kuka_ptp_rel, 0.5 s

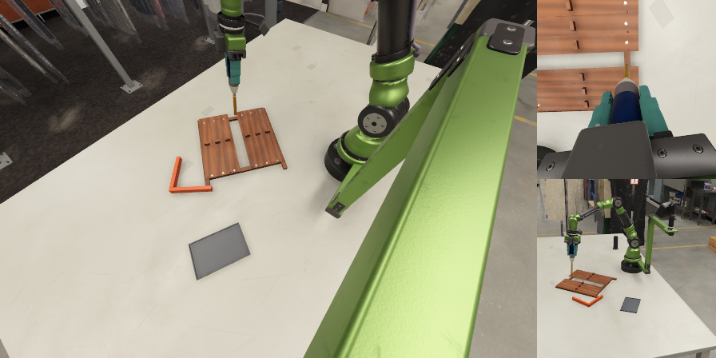R joints 7 21 14 93 -18 71 -74, 448 59 178, 8 12 -99, 87 -50 1, 34. Camera 19 448 528, 28 -38 -88, -80 -59 0

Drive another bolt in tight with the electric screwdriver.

PTP_REL {A1 -3.20, A2 2.98, A3 -1.06, A4 -4.99, A5 -6.89, A6 7.75, A7 1.03}
GRIP(1.0)
